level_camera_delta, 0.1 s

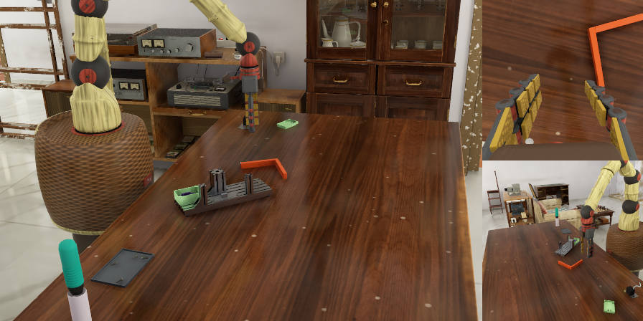R 10 677 1923, 1 100 0, -4 0 -100, 66. Base. Camera 809, -2 39 92, 100 4 0

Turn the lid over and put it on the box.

R526505553501485500500 B500500500
